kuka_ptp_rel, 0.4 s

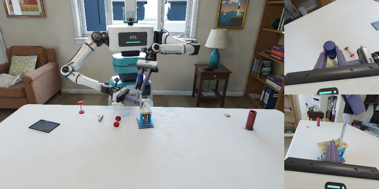R joints 25 47 -65 108 -48 -7 -88, 489 -28 118, 64 75 -20, 76 -65 1, 0. L joints 81 27 -83 108 -127 60 -136, 536 -49 241, 52 -48 -71, -68 -73 -1, 30. Torso joints 382. Base. Camera 1511 -280 642, -89 22 -40, 24 97 0

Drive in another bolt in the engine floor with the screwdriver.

R: GRIP(2.5)
L: GRIP(0.0)
